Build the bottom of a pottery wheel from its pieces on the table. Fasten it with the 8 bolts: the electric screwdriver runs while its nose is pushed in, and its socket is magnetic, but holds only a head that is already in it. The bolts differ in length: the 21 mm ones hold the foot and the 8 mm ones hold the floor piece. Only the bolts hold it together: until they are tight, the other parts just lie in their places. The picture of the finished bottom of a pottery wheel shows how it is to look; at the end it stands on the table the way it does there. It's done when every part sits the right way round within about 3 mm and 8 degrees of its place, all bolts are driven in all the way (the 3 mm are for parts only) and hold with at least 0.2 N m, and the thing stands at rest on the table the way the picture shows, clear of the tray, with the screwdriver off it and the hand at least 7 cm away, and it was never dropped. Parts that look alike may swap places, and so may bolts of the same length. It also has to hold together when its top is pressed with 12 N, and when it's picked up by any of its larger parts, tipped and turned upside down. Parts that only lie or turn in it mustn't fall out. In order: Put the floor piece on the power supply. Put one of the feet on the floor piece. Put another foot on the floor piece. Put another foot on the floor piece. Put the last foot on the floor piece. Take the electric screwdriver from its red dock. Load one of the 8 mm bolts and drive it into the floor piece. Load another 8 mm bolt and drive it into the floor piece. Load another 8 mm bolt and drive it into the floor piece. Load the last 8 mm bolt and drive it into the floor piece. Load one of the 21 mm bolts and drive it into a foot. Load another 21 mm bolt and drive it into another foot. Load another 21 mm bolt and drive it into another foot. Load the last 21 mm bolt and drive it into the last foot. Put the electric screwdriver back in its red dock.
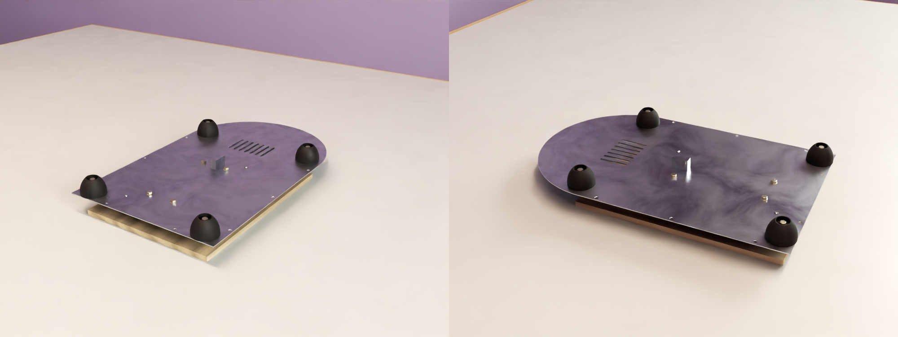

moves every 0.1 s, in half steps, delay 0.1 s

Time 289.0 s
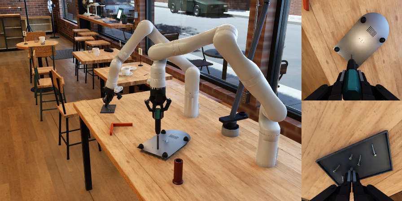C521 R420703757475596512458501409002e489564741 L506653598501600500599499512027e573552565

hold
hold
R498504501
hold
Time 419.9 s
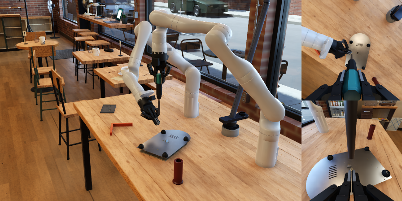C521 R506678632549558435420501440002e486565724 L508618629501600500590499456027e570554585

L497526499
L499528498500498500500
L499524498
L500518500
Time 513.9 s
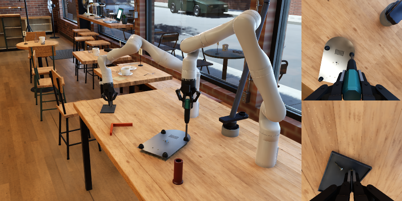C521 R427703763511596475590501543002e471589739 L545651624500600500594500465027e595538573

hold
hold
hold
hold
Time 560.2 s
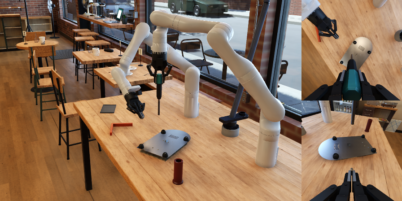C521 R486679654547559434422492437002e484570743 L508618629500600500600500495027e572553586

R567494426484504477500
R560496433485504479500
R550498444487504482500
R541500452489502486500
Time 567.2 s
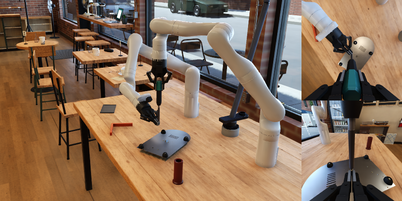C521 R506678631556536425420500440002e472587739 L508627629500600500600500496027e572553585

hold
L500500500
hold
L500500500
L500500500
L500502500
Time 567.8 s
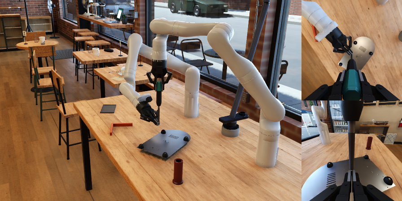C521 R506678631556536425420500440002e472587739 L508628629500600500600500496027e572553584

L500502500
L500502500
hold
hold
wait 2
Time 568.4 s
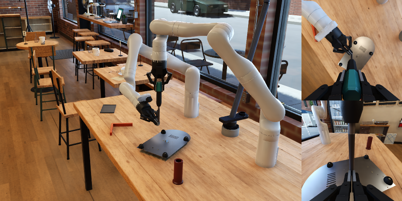C521 R506678631556536425420500440002e472587739 L508628629500600500600500496027e572553584

hold
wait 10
R500500500500500500514
R500500500500500500512
hold
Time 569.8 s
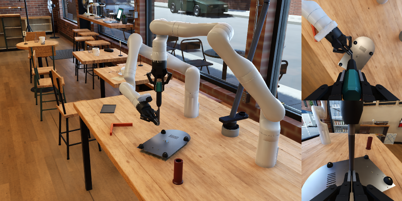C521 R506678631556536425420500440004e472587739 L508628629500600500600500496027e572553584

hold
hold
R493500511
R482500528504500502500
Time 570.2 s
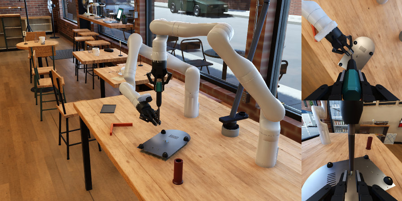C521 R506678631556536425420500440018e472587739 L508628629500600500600500496027e572553584

R467500549514502508500
R462496561526502515500
R458492577536502520500
R460486588542502523500
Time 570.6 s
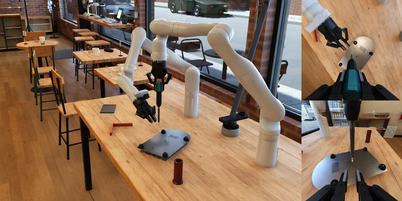C521 R499678642551549430419502442018e478577741 L508628629500600500600500496027e572553584

R464478595543504525500
R470472596545504527500
R472470599546504526500 L505498511
R472468599546504526500 L513498529
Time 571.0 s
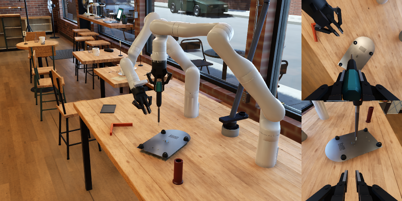C521 R492673663538577448416505446018e500553735 L508629629500600500600500496027e572553584

R472466599545506527500 L521500550
R474466596543506528500 L528502560
R476470590542506526500 L524514558
R476472583538504524500 L520526551
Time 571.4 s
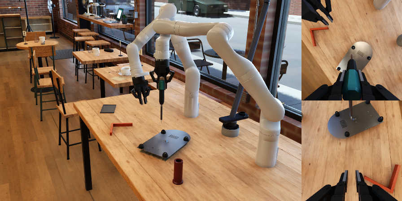C521 R486666684519594473413504452018e523539728 L513629640500600500600500496027e572553589

R477476570532504522500 L513536532
R483480560528504518500 L508538516
R488484545523502514500 L503534505
R489488535518502510500 L501528502
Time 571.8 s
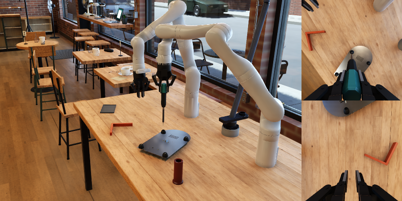C521 R482662699505600494410502456018e537534725 L515637646500600499600500496027e572554593

R494494520511500507500 L500516500
hold
hold
hold
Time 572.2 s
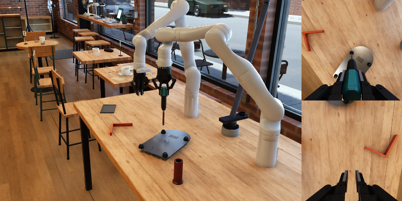C521 R480660702501600500410501456018e540533724 L515640646500600500600500496027e571554592

hold
hold
hold
hold
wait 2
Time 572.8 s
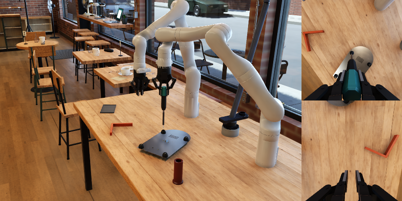C521 R480660702501600501410501456018e540533724 L515640646500600500600500496027e571554592

hold
hold
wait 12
L501506502
L501512502
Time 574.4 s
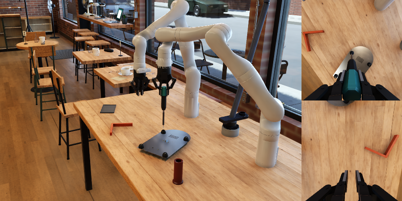C521 R480660702501600501410501456018e540533724 L515640646500600500600500496027e571554592

L503514501
L502510499
L500504500
L498502501
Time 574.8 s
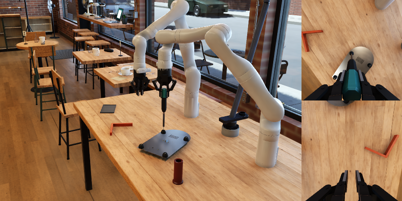C521 R480660702501600501410501456018e540533724 L516643646500600500600500496027e571555592

L501502502
L501502502
L500500500
L500500500
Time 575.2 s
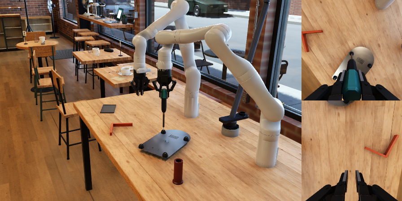C521 R480660702501600501410501456018e540533724 L515644647500600500600500496027e571555592

hold
L500502500
hold
hold
L502500499e496502493
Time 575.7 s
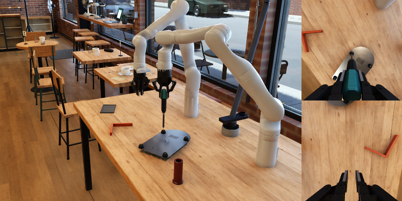C521 R480660702501600501410501456018e540533724 L515644647500600500600500496027e571555592

L502502499
hold
L499504498
hold
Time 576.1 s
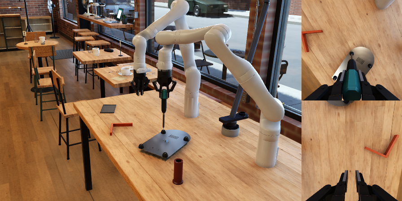C521 R480660702501600501410501456018e540533724 L516644646500600500600500496027e570555591

hold
hold
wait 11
L500500500
L500496500
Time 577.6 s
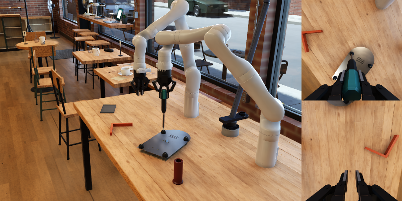C521 R480660702501600501410501456018e540533724 L515645646500600500600500496027e570555591

L500494500
hold
L500496500
L500498500
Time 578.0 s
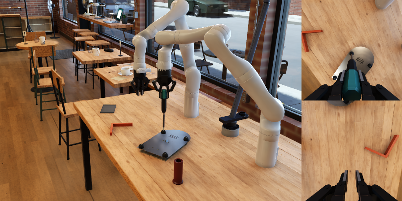C521 R480660702501600501410501456018e540533724 L516644646500600500600500496027e570555591

hold
L500500500
hold
L500502500
L500502500
L500502500
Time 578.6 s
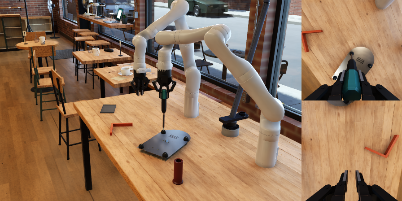C521 R480660702501600501410501456018e540533724 L516644646500600500600500496027e570555591

hold
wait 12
L500500500
L502504499
L501508497
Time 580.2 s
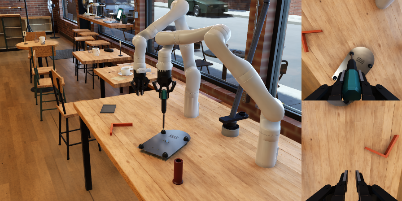C521 R480660702501600501410501456018e540533724 L515645646500600500600500496027e570555591

L501508497
L500506500
hold
L500502500
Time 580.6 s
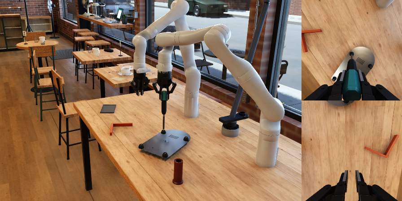C521 R480660702501600501410501456018e540533724 L516647646500600500600500496027e570555591

L500502500
hold
L500502500
hold
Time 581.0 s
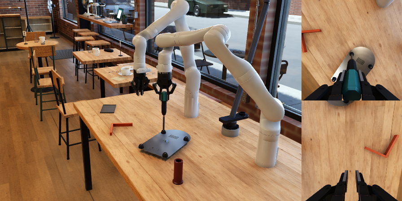C521 R480660702501600501410501456018e540533724 L516648646500600500600500496027e570555591

L500502500
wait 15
L497504502
L495502503
L497502499
L502500496
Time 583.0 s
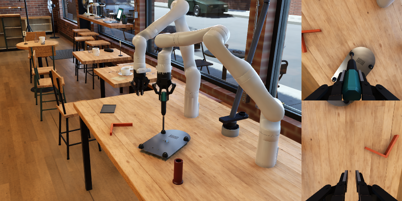C521 R480660702501600501410501456018e540533724 L515648646500600500600500496027e569556592

L503500501
L501502506
L498502504
L498502497
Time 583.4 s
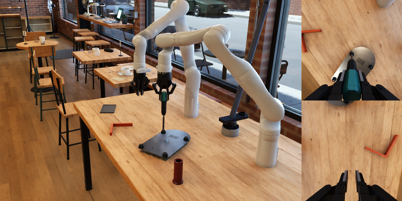C521 R480660702501600501410501456018e540533724 L515648647500600499600500496027e569556592

L501502494
L504502500
L502502503
L495502503
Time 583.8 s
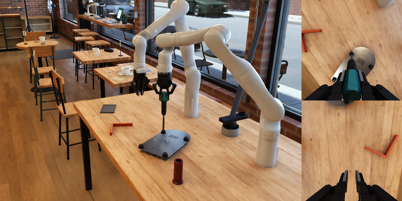C521 R480660702501600501410501456018e540533724 L516648646499600500600501496027e570555591

L496502498
L501502494
L503502498
L501502502
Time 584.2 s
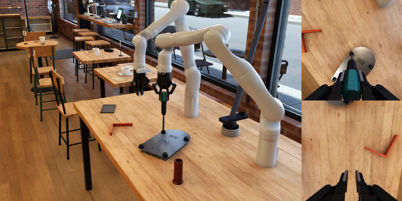C521 R480660702501600501410501456018e540533724 L516648646500600500600500496027e570555591

hold
L498502501
hold
hold
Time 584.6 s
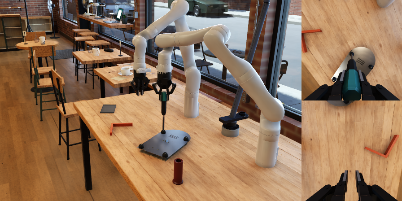C521 R480660702501600501410501456018e540533724 L515648646500600500600500496027e570556591

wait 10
L500504500
L500506500
L500508500
L500510500
L500510500
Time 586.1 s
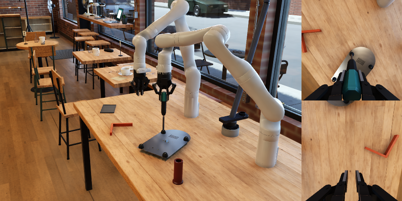C521 R480660702501600501410501456018e540533724 L515648646500600500600500496027e569556592

L500510500
L500510500
L500512500
hold
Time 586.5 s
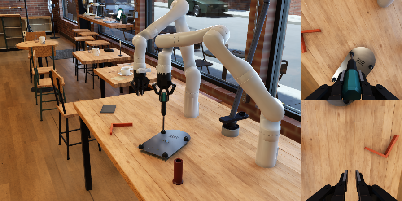C521 R480660702501600501410501456018e540533724 L515649646500600500600500496027e569556592

hold
L500512500
hold
hold
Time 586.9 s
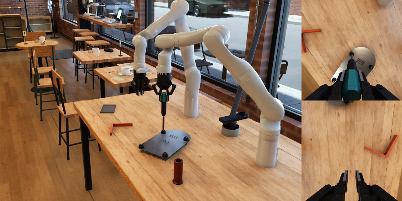C521 R480660702501600501410501456018e540533724 L515649646500600499600500496027e569556592

hold
L500512500
hold
hold
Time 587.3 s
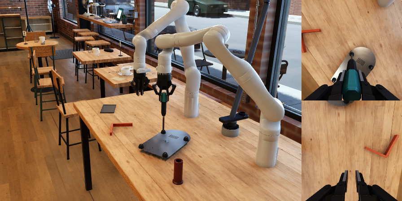C521 R480660702501600501410501456018e540533724 L515649646500600500600500496027e569556592

L500512500
hold
L500512500
hold
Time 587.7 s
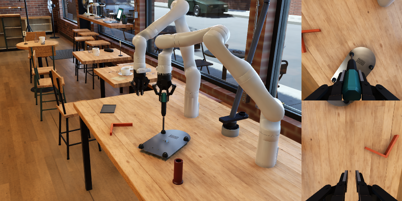C521 R480660702501600501410501456018e540533724 L515650646500600499600500496027e569556592

L500512500
L500514500
hold
hold
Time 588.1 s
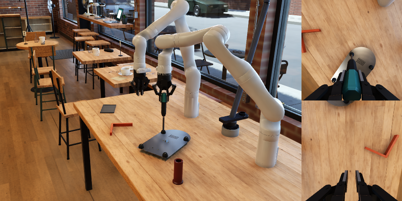C521 R480660702501600501410501456018e540533724 L515650646500600500600500496027e569556592

hold
L500514500
hold
hold
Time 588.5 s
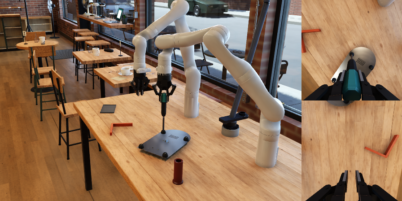C521 R480660702501600501410501456018e540533724 L515650647500600499600500496027e569556592

hold
hold
hold
hold
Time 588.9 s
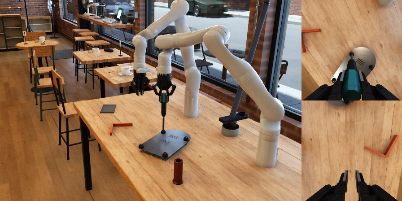C521 R480660702501600501410501456018e540533724 L515650647500600499600500496027e569556592

hold
L500512500
hold
hold
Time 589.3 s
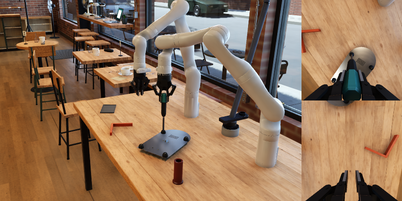C521 R480660702501600501410501456018e540533724 L515650647500600499600500496027e569556592

hold
hold
hold
hold
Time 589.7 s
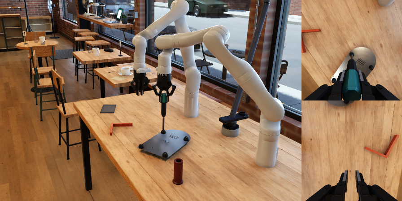C521 R480660702501600501410501456018e540533724 L515650647500600499600500496027e569556592

hold
hold
hold
hold
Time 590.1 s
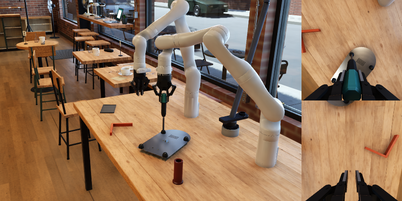C521 R480660702501600501410501456018e540533724 L515650647500600499600500496027e569556592

hold
hold
hold
hold
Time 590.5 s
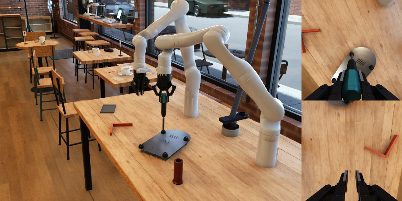C521 R480660702501600501410501456018e540533724 L515650646500600499600500496027e569556592

hold
hold
hold
hold
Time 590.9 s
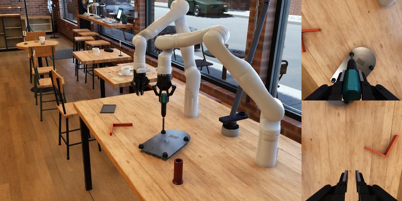C521 R480660702501600501410501456018e540533724 L515651646500600500600500497027e569556592

hold
hold
hold
hold
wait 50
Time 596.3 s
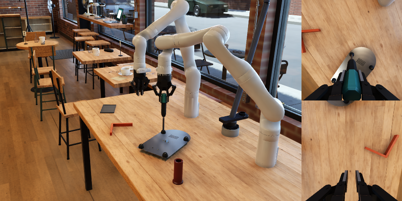C521 R480660702501600501410501456018e540533724 L515650646500600500600500496027e569556592

hold
hold
hold
hold
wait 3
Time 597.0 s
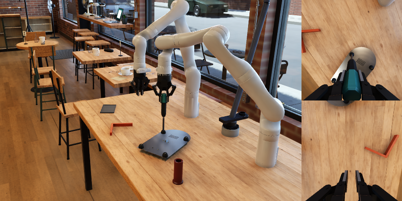C521 R480660702501600501410501456018e540533724 L515650646500600500600500496027e569556592

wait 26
L500506500
L500480500
L500450496500498500500
L503426477500496500500
L503412456501494502500
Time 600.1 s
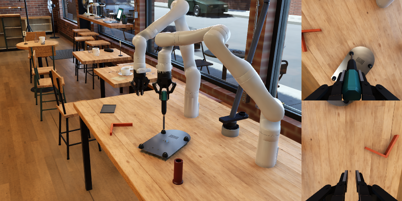C521 R480660702501600501410501456018e540533724 L516645646500600499600500497027e570556592

L507434428500492500500
L510456409502490499500
L511472399500490500500
L510476398500492500500
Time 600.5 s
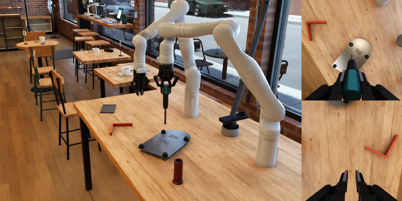C521 R480660702501600501410501456018e540533724 L517632629500600500600500504027e577549583

L514480400499492498500
L512482397499490498500
L513480398500492500500
L512480397500492500500
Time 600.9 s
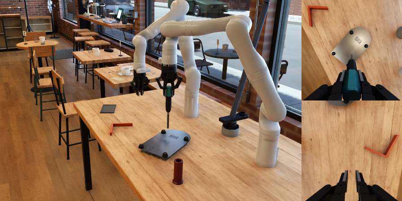C521 R480660702501600501410501456018e540533724 L519629611500600500600500509027e587543572

L512482397500490500500
L512484397499490498500
L510482398499492498500
L511480399499492498500
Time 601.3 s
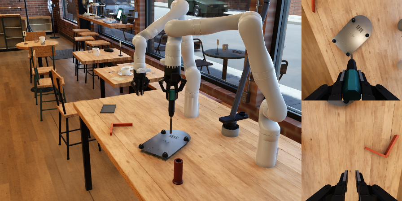C521 R480660702501600501410501456018e540533724 L522625586500600500599500516027e596539564

L510480398500490500500
L510482398500490500500
L510484398500492500500
L511484399499492498500
